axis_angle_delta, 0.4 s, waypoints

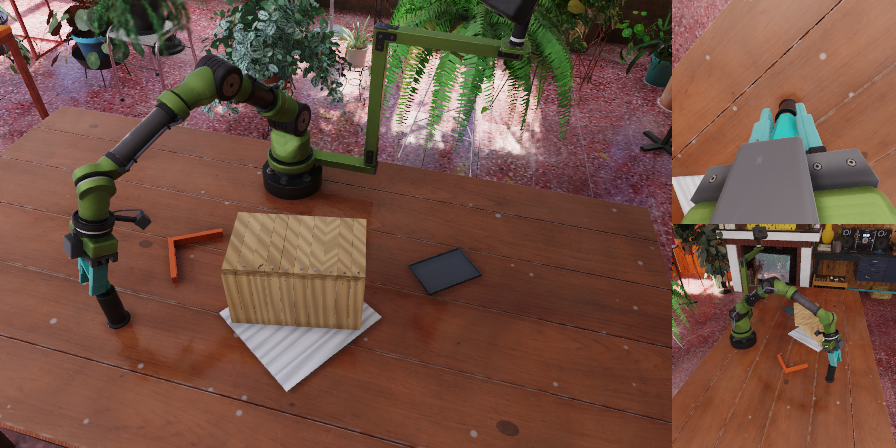R 566 -217 138, 30 -16 -94, -50 -86 -1, 32. Camera 1028 377 887, -70 -17 -70, -25 97 2

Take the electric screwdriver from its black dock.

position: 0.0 0.1 4.8; rotation: -0.11 0.58 0.81 0.1; gripper: 0.0
